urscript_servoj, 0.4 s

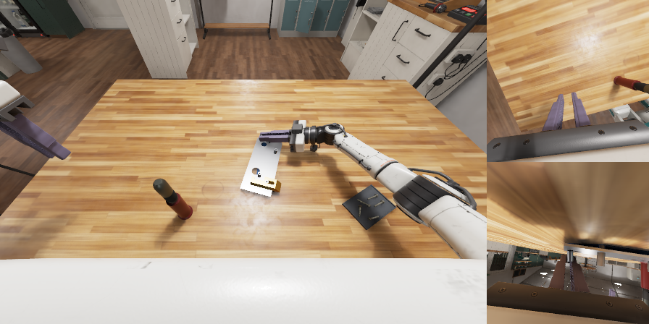R joints 48 28 -58 49 -45 55 -97, 616 -81 39, 28 90 -33, -96 29 0, 11. L joints 71 80 -51 106 93 -110 17, 379 442 232, 0 0 -100, -14 -99 0, 20. Torso joints 334. Base. Head 0 55. Camera 141 0 532, 57 0 -82, 0 -100 0
servoj([0.8452, 0.4947, -1.0146, 0.8573, -0.7914, 0.9579, -1.6931]) # right
rq_move(232) # right
servoj([1.2344, 1.4023, -0.8933, 1.8535, 1.6172, -1.9203, 0.2980]) # left
rq_move(215) # left
set_torso([0.334])
set_base([0.000, 0.000, 0.0000])
set_head([-0.0002, 0.9602])

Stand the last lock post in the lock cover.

servoj([0.8475, 0.4857, -1.0211, 0.8278, -0.8005, 0.9681, -1.7045]) # right
rq_move(202) # right
servoj([1.2366, 1.3952, -0.8936, 1.8480, 1.6142, -1.9249, 0.2986]) # left
